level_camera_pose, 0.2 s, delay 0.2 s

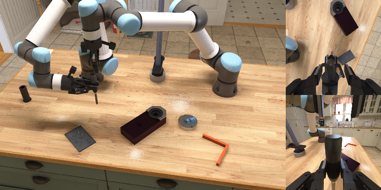R -249 798 1042, 98 17 5, 5 0 -100, 30. L -218 678 1034, 1 100 0, 10 0 -100, 55. Camera 1025, -1 64 77, 100 1 0
R438699511598517505505500400030 L445670509501600500510500400055

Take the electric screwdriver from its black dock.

R443699508598517510510500401020 L446669508500600500510500400055
